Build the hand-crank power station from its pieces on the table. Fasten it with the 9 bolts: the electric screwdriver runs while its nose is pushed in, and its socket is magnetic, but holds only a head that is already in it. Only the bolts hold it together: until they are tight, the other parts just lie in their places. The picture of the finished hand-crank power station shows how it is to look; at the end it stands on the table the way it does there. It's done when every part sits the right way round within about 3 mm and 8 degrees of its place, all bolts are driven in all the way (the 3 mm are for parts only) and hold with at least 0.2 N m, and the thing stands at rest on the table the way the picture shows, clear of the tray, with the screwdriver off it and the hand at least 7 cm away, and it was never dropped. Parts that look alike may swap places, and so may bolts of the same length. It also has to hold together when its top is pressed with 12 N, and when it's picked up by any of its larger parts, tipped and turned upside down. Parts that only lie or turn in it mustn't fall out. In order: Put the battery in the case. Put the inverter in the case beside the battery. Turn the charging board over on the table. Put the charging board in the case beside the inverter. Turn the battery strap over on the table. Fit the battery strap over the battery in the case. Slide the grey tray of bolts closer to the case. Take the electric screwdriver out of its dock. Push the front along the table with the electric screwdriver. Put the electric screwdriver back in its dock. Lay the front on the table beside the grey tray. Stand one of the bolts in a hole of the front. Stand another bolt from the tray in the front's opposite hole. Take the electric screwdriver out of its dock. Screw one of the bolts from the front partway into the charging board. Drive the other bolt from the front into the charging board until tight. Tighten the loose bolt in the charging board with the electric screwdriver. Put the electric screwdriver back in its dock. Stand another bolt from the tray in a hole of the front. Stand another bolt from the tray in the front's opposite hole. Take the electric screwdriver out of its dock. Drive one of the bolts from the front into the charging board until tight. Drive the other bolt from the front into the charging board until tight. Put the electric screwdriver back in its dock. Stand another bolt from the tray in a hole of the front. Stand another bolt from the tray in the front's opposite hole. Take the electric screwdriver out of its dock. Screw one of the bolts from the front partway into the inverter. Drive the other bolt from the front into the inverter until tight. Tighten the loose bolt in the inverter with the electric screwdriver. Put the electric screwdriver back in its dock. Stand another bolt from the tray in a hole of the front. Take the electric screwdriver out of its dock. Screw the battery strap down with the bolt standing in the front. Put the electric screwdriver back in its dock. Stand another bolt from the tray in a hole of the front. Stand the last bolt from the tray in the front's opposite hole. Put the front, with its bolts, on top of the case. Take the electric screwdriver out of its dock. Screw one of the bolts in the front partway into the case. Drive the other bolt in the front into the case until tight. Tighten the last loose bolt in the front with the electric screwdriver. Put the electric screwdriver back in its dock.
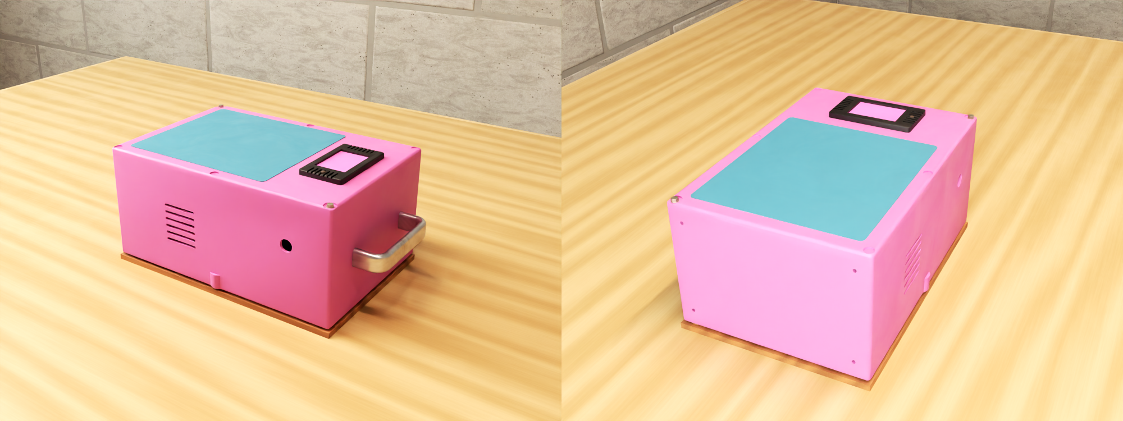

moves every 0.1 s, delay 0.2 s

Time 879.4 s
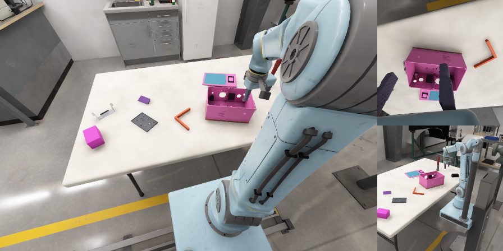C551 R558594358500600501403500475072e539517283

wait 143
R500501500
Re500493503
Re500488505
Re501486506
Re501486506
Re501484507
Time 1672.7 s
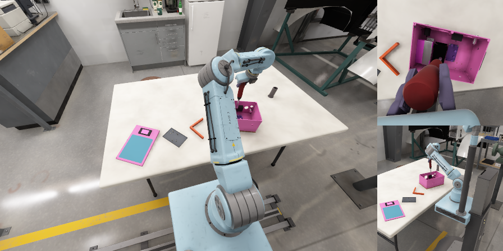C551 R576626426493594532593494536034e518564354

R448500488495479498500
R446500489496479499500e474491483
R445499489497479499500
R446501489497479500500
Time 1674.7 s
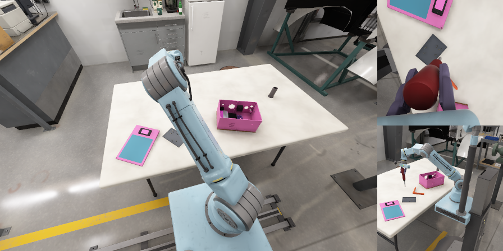C551 R458629401467593486461499592034e483556331

R472536494500490504500
R488542498
R498540499500499501500
R502532500
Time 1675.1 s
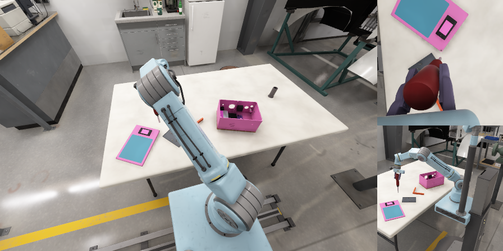C551 R445640398464591481447496585034e477565334

R502521500
R501509499
hold
R501499500
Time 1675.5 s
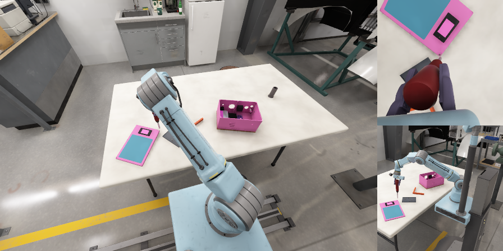C551 R445653398463591481447496584034e476570336

hold
R501499500500500499500
R500499500
hold
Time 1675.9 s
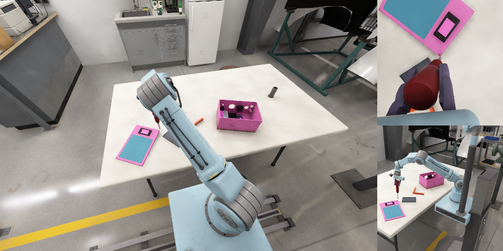C551 R445653398464591481447496585034e476570336

hold
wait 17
R499500499
R497501497
R495502496
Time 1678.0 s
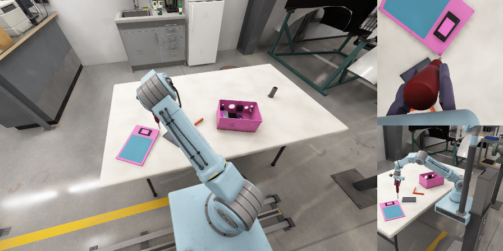C551 R445653398464591481447496585034e475570336

R495502496
R497502497
R499503499
R499502500
